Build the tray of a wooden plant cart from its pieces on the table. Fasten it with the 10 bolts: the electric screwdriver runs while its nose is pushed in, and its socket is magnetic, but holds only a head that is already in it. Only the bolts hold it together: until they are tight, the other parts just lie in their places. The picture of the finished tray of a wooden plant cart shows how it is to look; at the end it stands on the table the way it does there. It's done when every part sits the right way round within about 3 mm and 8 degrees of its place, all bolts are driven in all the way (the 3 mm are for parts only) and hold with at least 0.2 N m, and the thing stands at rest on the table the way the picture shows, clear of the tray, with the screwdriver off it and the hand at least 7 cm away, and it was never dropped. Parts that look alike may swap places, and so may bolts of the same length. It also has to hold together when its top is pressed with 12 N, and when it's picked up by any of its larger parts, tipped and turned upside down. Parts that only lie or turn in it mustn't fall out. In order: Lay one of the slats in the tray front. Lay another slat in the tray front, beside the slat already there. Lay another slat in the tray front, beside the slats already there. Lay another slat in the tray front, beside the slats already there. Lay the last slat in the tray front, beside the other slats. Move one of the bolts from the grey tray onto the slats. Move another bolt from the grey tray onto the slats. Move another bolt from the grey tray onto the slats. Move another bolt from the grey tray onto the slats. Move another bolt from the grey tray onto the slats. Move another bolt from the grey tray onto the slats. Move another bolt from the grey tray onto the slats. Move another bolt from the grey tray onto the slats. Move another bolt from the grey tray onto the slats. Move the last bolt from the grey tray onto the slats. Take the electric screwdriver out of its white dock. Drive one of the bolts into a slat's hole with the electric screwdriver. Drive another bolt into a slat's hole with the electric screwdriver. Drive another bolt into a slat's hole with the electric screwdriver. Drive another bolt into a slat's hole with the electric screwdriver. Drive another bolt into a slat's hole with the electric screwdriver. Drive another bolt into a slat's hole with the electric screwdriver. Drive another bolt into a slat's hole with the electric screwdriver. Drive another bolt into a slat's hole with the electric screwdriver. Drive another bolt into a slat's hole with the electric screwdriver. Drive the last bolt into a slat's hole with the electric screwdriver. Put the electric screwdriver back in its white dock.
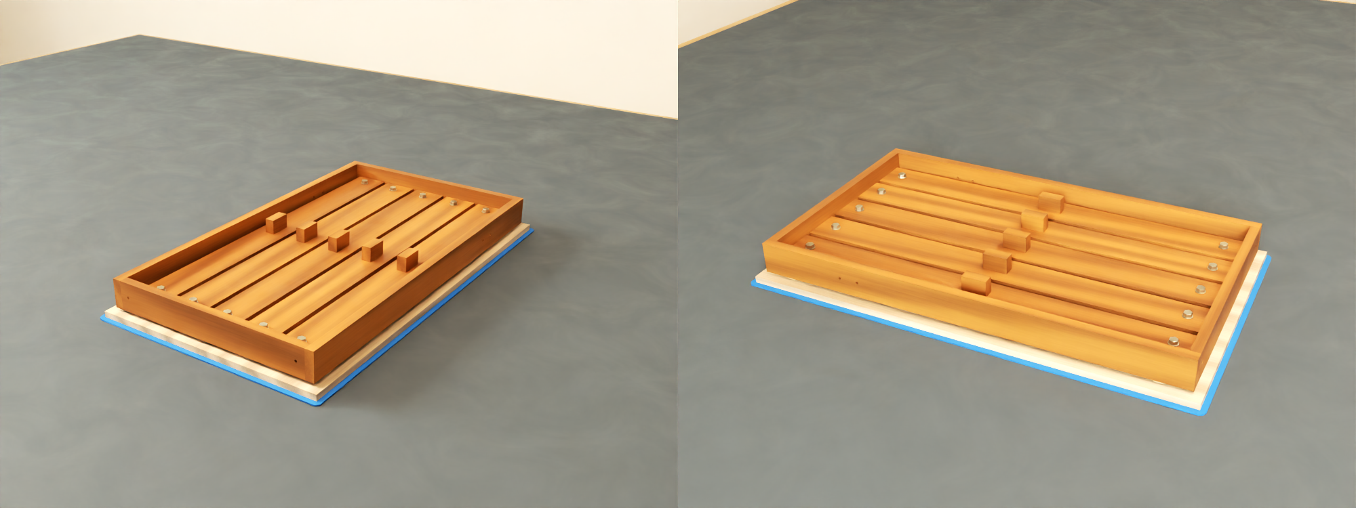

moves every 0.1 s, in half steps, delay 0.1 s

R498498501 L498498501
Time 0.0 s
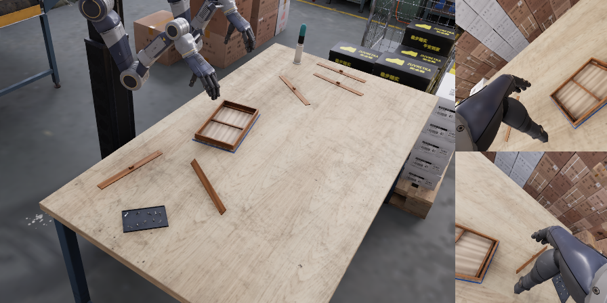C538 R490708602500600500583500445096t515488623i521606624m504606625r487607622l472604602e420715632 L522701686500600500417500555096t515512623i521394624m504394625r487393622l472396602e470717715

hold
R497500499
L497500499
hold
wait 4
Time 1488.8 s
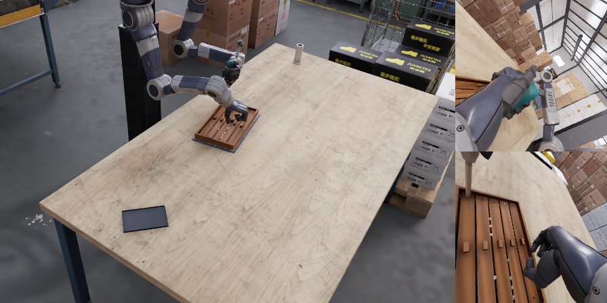C538 R524763629500600500588500547004t518533606i518561608m506544575r490540566l479539560e443739653 L506726675424479438437499577000t565404578i521457587m505464579r489467572l470448578e458743761

L501506502
hold
L501506502
hold
L501506502
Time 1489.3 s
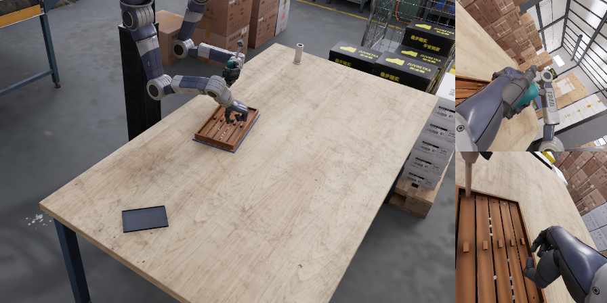C538 R524763629500600500588500547004t518533606i518561608m506544575r490540566l479539560e443739653 L506726675424479438437499577000t565404578i521457587m505464579r489467572l470448578e458743761

hold
L501506502
hold
L501506502
hold
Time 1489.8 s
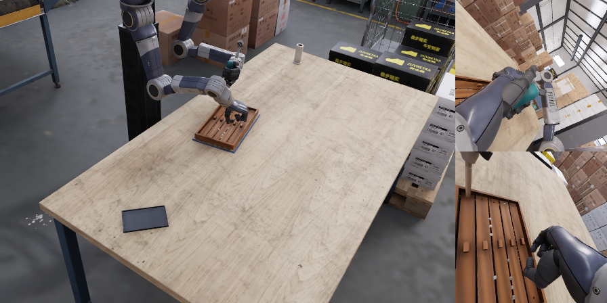C538 R524763629500600500588500547004t518533606i518561608m506544575r490540566l479539560e443739653 L506726675424479438437499577000t565404578i521457587m505464579r489467572l470448578e458743761

L501506502
hold
L501506502
hold
L501506502
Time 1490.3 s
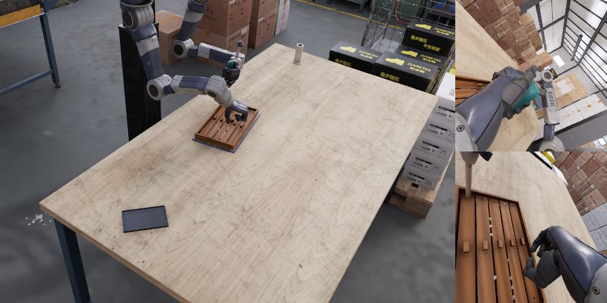C538 R524763629500600500588500547004t518533606i518561608m506544575r490540566l479539560e443739653 L506726675424479438437499577000t565404578i521457587m505464579r489467572l470448578e458743761

hold
L501506502
hold
L501506502
hold
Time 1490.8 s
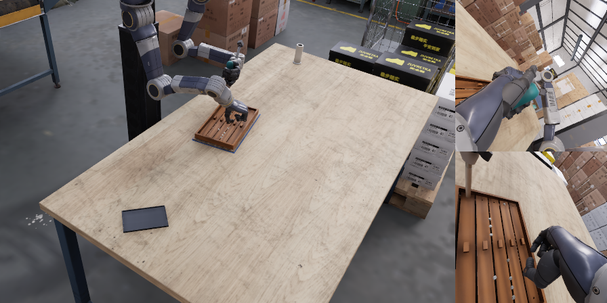C538 R524763629500600500588500547004t518533606i518561608m506544575r490540566l479539560e443739653 L506726675424479438437499577000t565404578i521457587m505464579r489467572l470448578e458743761

L501506502
hold
L501506502
hold
L501506502
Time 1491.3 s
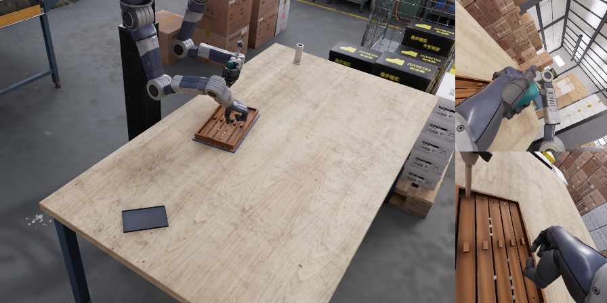C538 R524763629500600500588500547004t518533606i518561608m506544575r490540566l479539560e443739653 L506727675424479438437499577000t565404578i521457587m505464579r489467572l470448578e458743761

hold
L501506502
hold
L501506502
hold
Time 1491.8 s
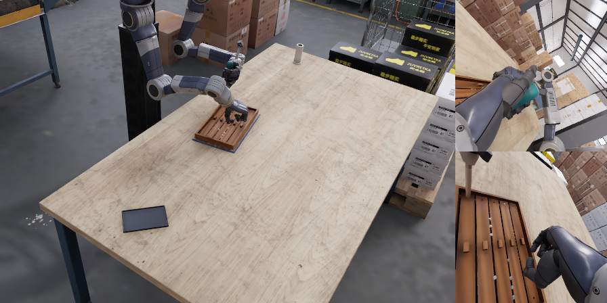C538 R524763629500600500588500547004t518533606i518561608m506544575r490540566l479539560e443739653 L506727674424479438437499577000t565404578i521457587m505464579r489467572l470448578e458743761

L501506502
hold
L501508502
hold
hold
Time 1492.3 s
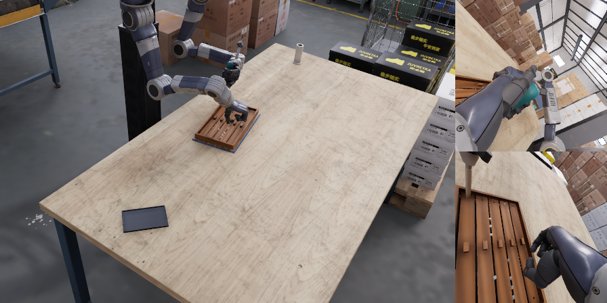C538 R524763629500600500588500547004t518533606i518561608m506544575r490540566l479539560e443739653 L506727674424479438437499577000t565404578i521457587m505464579r489467572l470448578e458743761

hold
Lm500500493
hold
hold
hold
hold
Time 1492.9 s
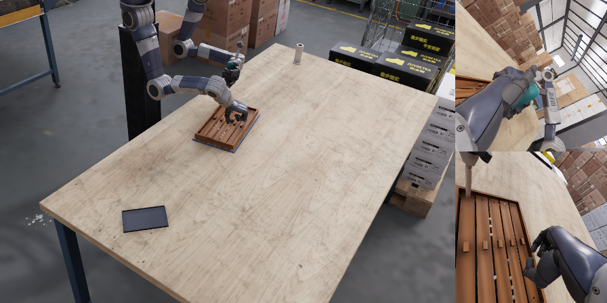C538 R524763629500600500588500547004t518533606i518561608m506544575r490540566l479539560e443739653 L506727674424479438437499577000t566404578i521457587m505464579r489467572l470448578e458743761

hold
hold
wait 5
L501504502
L501500502
L505498497505498504500
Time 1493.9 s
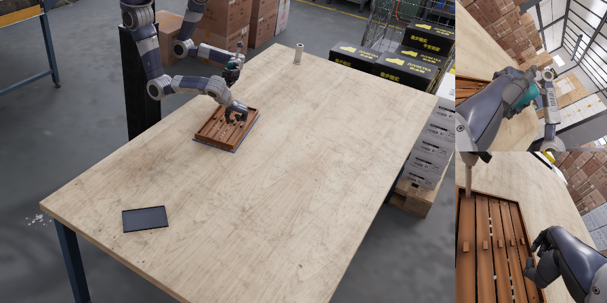C538 R524763629500600500588500547004t518533606i518561608m506544575r490540566l479539560e443739653 L506727674424479438437499577000t566404578i521457587m505464579r489467572l470448578e458743761

L514500477515498509500
L523504457528500515500
L529508449533500519500
L529512449533498519500
L526516451534498516500
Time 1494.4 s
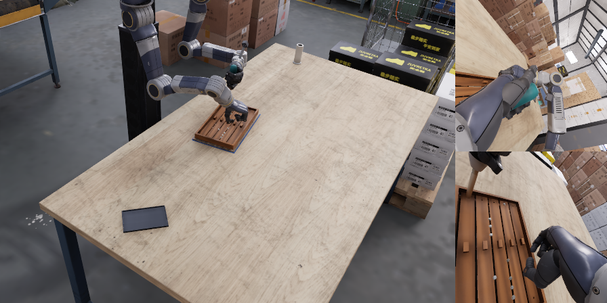C538 R524763629500600500588500547004t518533606i518561608m506544575r490540566l479539560e443739653 L510727666426483435438480576000t565404578i521457587m505465578r489468572l470448578e468745763

L523516457531498516500
L516512469524498511500
L510502482513498506500r500500497
L500486500503500501500
L491476513495500496500
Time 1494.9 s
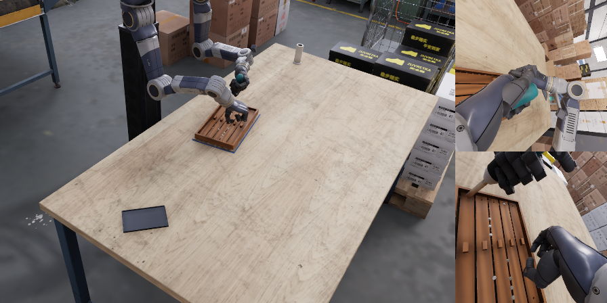C538 R524763629500600500588500547004t518533606i518561608m506544575r490540566l479539560e443739653 L516731656428489431441456568000t565404578i521457587m505465578r489468572l470448578e484745765

L490480511489498493500
L492486503486498492500
L493488497484500489500r500500497
L491488496478502488500
L489486498474500486500
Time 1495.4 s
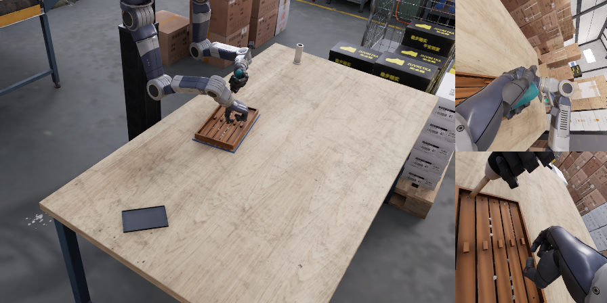C538 R524763629500600500588500547004t518533606i518561608m506544575r490540566l479539560e443739653 L514726657428486432439467572000t565404578i521457587m505465578r489468571l470449578e481745765

L487484499473500484500
L489486498474500486500
L491488496478500488500r500500497
L492496498485500491500
L494502499491500494500
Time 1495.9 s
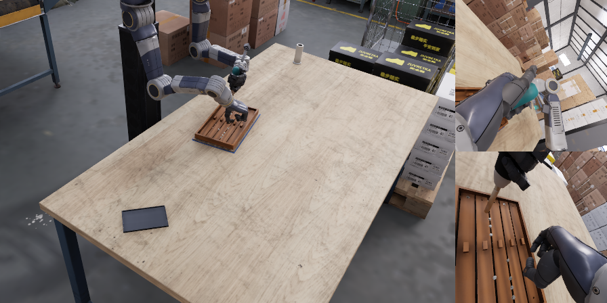C538 R524763629500600500588500547004t518533606i518561608m506544575r490540566l479539560e443739653 L511723656425479437436493577000t565404578i521457587m505465578r489468571l470449578e480745765

L497502502496500498500
hold
hold
L498498501
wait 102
L497500499
L499504498
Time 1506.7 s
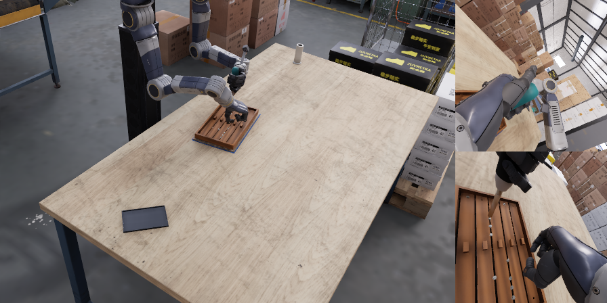C538 R524763629500600500588500547004t518533606i518561608m506544575r490540566l479539560e443739653 L511723656425478438436498577000t565404578i521457587m505465578r489468571l470449578e480745765

L499506498
L498506501
hold
hold
hold
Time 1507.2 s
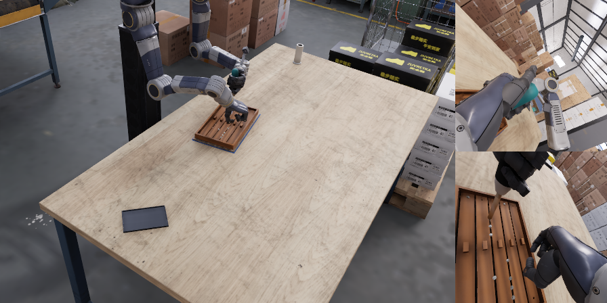C538 R524763629500600500588500547004t518533606i518561608m506544575r490540566l479539560e443739653 L511725655425478438436498577000t565404578i521457587m505465578r489468571l470449578e480745765

hold
hold
hold
L498498501
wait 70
L498496501
L497496499
L497498499
L498500501
hold
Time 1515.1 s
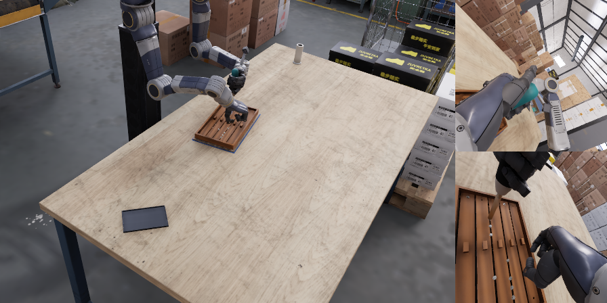C538 R524763629500600500588500547004t518533606i518561608m506544575r490540566l479539560e443739653 L511725655425478438436498577000t565404578i521457587m505465578r489468571l470449578e481745765

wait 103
L498500501
hold
L498502501
L498502501
L497502499
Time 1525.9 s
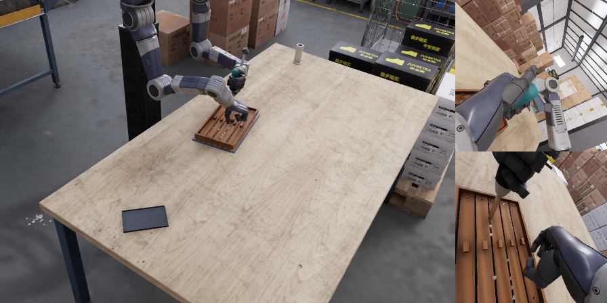C538 R524763629500600500588500547004t518533606i518561608m506544575r490540566l479539560e443739653 L511726655425478438436498577000t565404578i521457587m505465578r489468571l470449578e481745765

L497504499
L497504499
L497504499l500501499
L497504499
Lr500500497
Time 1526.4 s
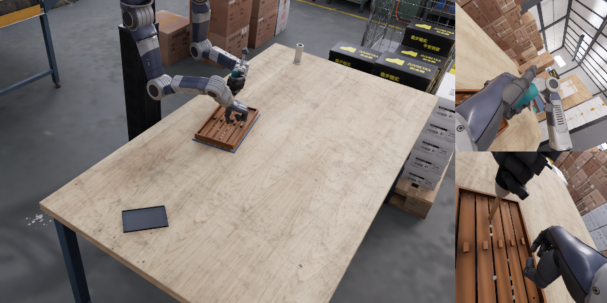C538 R524763629500600500588500547004t518533606i518561608m506544575r490540566l479539560e443739653 L511726655425479437436498577000t565404578i521457587m505465578r489468571l470449578e481745765

L497504502
hold
L498504501498500501500
Lm500499494
hold
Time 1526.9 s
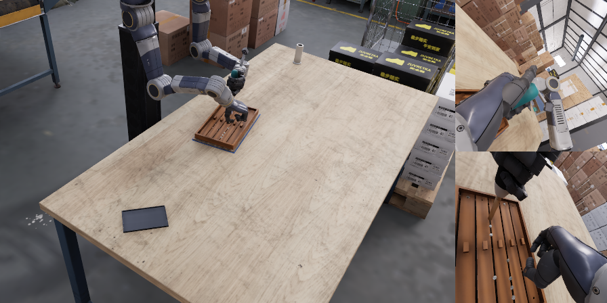C538 R524763629500600500588500547004t518533606i518561608m506544575r490540566l479539560e443739653 L510726655425479437436499577000t565404578i521457587m505465578r489468571l470449578e481745765

Lr500500496
hold
hold
hold
L498504501
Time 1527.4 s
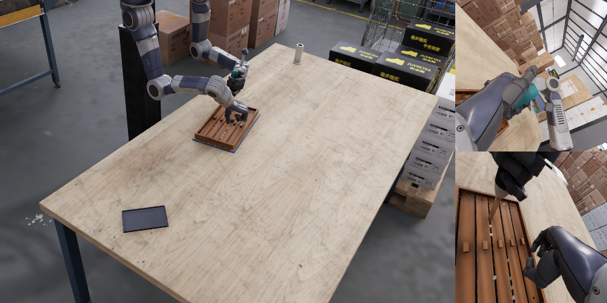C538 R524763629500600500588500547004t518533606i518561608m506544575r490540566l479539560e443739653 L511726655425479437436499577000t565404578i521457587m505465578r489468571l470449577e481745765

hold
hold
hold
hold
hold
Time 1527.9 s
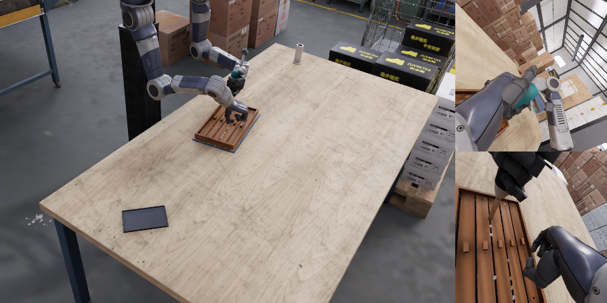C538 R524763629500600500588500547004t518533606i518561608m506544575r490540566l479539560e443739653 L511727655425479437436499577000t565404578i521457587m505465578r489468571l470449577e481745765

hold
hold
L498500501
L498498501
L499498503
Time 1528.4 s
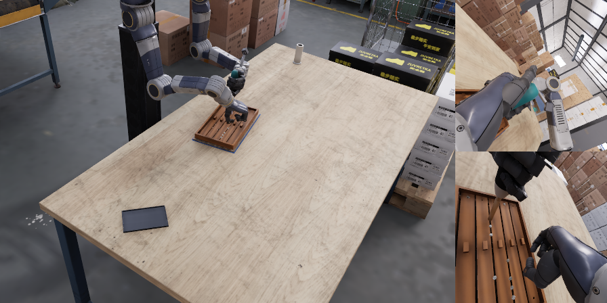C538 R524763629500600500588500547004t518533606i518561608m506544575r490540566l479539560e443739653 L511726655425479437436498577000t565404578i521457587m505465578r489468571l470449577e481745765

L500498504
hold
Li500501494
hold
Lm500499494
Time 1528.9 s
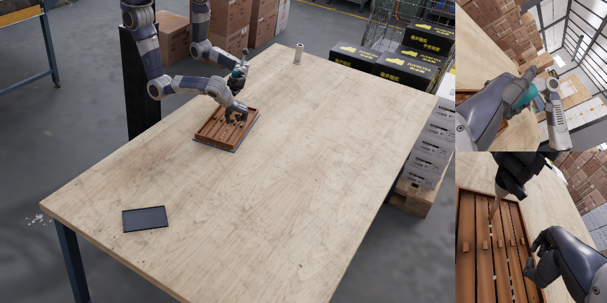C538 R524763629500600500588500547004t518533606i518561608m506544575r490540566l479539560e443739653 L511726655425479438436498577000t565404578i521457587m505465578r489468571l470449577e481745765

hold
hold
hold
L498498501
hold
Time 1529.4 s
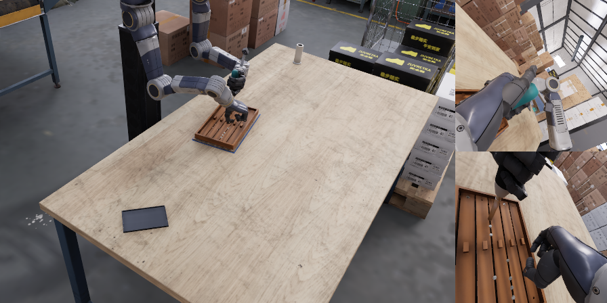C538 R524763629500600500588500547004t518533606i518561608m506544575r490540566l479539560e443739653 L511726655425478438436498577000t565404578i521458587m505465578r489469570l470449577e481745765

hold
hold
hold
hold
hold
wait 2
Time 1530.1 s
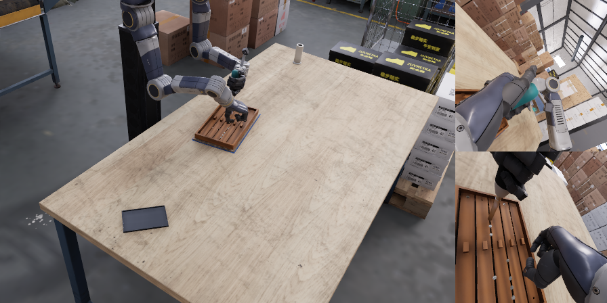C538 R524763629500600500588500547004t518533606i518561608m506544575r490540566l479539560e443739653 L511726655425478438436498577000t565404578i521458587m505465577r489469570l470449577e481745765

Lm500499494
hold
hold
hold
hold
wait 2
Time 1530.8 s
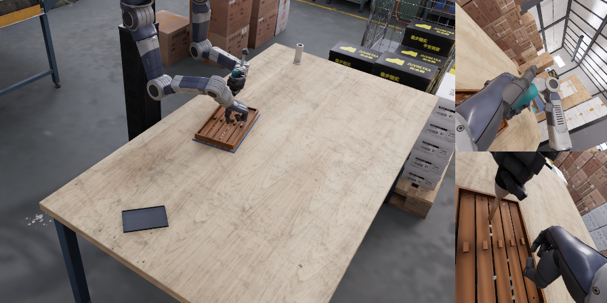C538 R524763629500600500588500547004t518533606i518561608m506544575r490540566l479539560e443739653 L511726655425478438436498577000t565404578i521458587m505465577r489469570l470449577e481745765

hold
hold
hold
hold
hold
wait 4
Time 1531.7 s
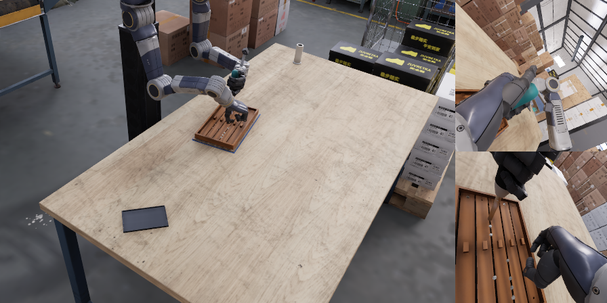C538 R524763629500600500588500547004t518533606i518561608m506544575r490540566l479539560e443739653 L511726655425478438436498577000t565404578i521458587m505465577r489469570l470449577e481745765

hold
hold
hold
hold
hold
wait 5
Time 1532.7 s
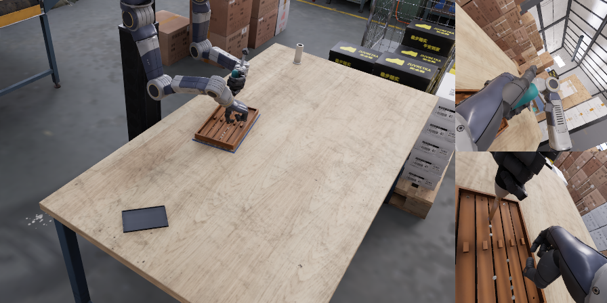C538 R524763629500600500588500547004t518533606i518561608m506544575r490540566l479539560e443739653 L511726655425478438436498577000t565404578i521458587m505466577r489469570l470449577e481745765

hold
hold
hold
hold
hold
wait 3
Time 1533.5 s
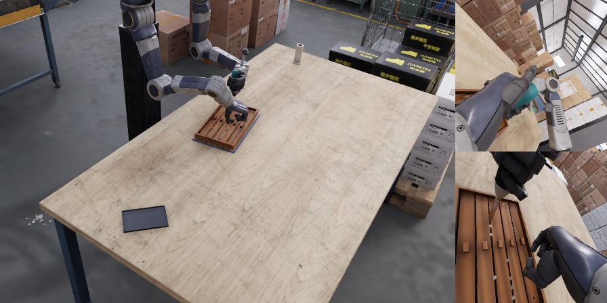C538 R524763629500600500588500547004t518533606i518561608m506544575r490540566l479539560e443739653 L511726655425478438436498577000t565404578i521458587m505466577r489469570l470449577e481745765

hold
hold
hold
hold
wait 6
L499494503
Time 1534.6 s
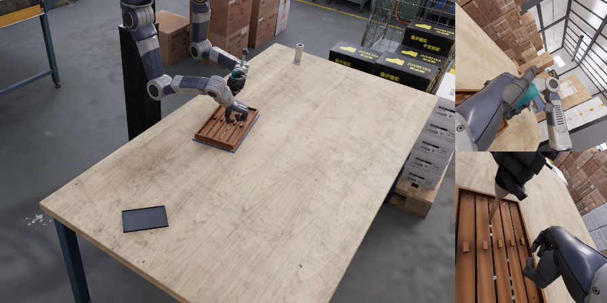C538 R524763629500600500588500547004t518533606i518561608m506544575r490540566l479539560e443739653 L511726655425478438436498577000t565404578i521458587m505466577r489469570l470449577e481745765

L499488503
L499482503
L500478504
L505476508499500498500
L516480511498500497500
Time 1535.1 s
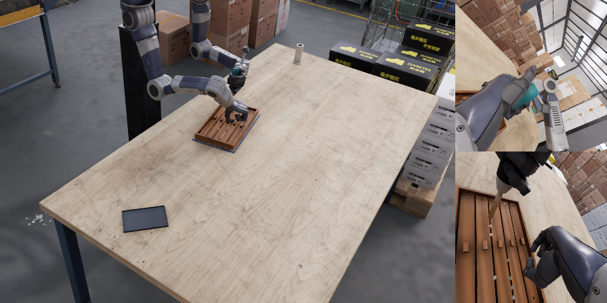C538 R524763629500600500588500547004t518533606i518561608m506544575r490540566l479539560e443739653 L511723655425478438436498577000t565404578i521458587m505466577r489469570l470449577e481745765

L537490514
L556498517
L564498519e553492505
L561498518
L557498519
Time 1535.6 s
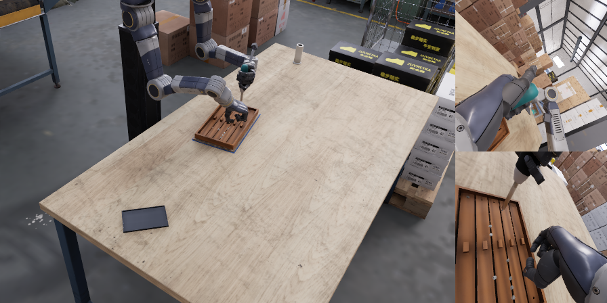C538 R524763629500600500588500547004t518533606i518561608m506544575r490540566l479539560e443739653 L523721659425478438436500577000t565404578i521458587m505466577r489469570l470449577e489744765

L547498515
L535498511
L520500506
hold
hold
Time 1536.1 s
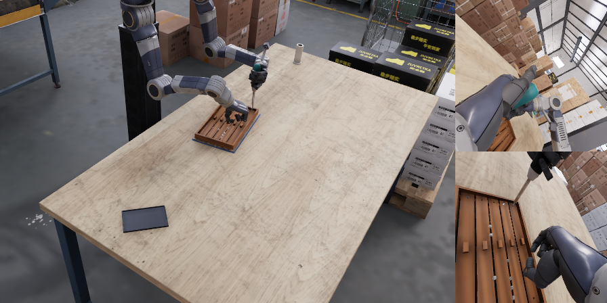C538 R524763629500600500588500547004t518533606i518561608m506544575r490540566l479539560e443738653 L535721662425478438436500577000t565404578i521458587m505466577r489469570l470449577e498742765

L498498501
hold
hold
hold
hold
hold
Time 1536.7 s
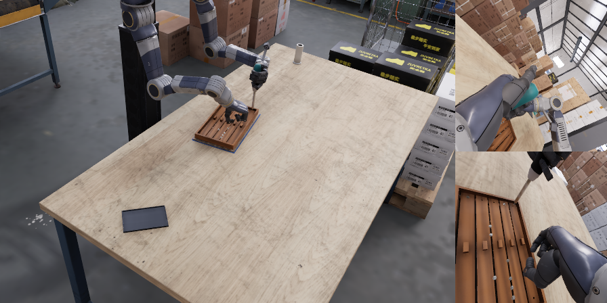C538 R524763629500600500588500547004t518533606i518561608m506544575r490540566l479539560e443738653 L535721662425478438436500577000t565404578i521458587m505466577r489469570l470449577e498742765

hold
hold
hold
hold
hold
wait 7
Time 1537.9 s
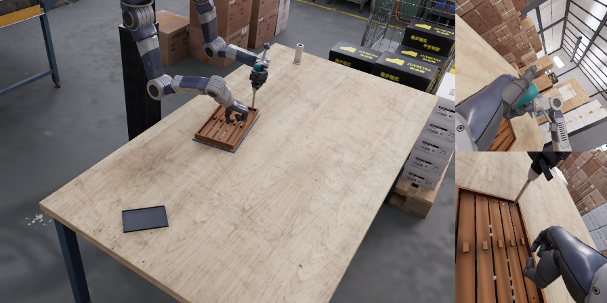C538 R524763629500600500588500547004t518533606i518561608m506544575r490540566l479539560e443738653 L535721662425478438436500577000t565404578i521458587m505466577r489469570l470449577e498742765

hold
hold
hold
hold
hold
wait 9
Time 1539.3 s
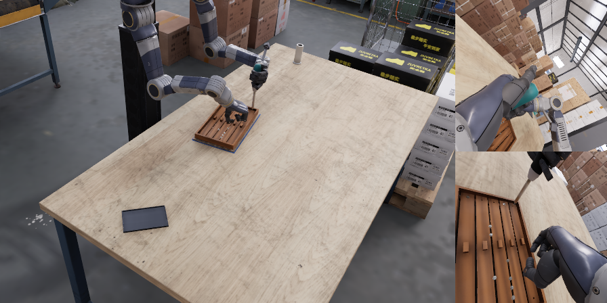C538 R524763629500600500588500547004t518533606i518561608m506544575r490540566l479539560e443738653 L535721662425478438436500577000t565404578i521458587m505466577r489469570l470449577e498742765

hold
hold
hold
hold
hold
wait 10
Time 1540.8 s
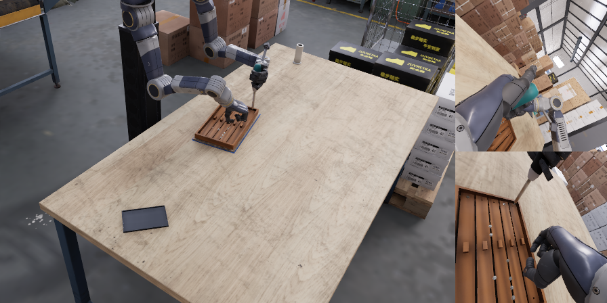C538 R524763629500600500588500547004t518533606i518561608m506544575r490540566l479539560e443738653 L535721662425478438436500577000t565404578i521458587m505466577r489469570l470449577e498742765

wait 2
L498500501
L497504499
L496506500
L496504500
L498502501
L498502501
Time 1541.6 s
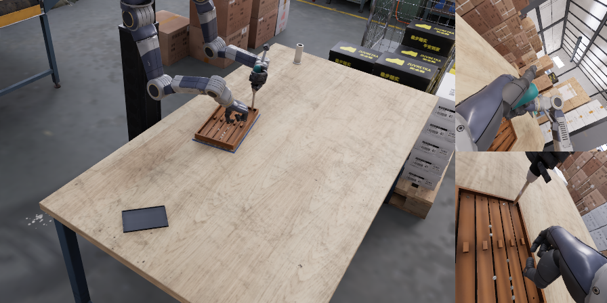C538 R524763629500600500588500547004t518533606i518561608m506544575r490540566l479539560e443738653 L535723662425478438436500577000t565404578i521458587m505466577r489469570l470449577e498742765

L498502501
L496502500
hold
L498500501
hold
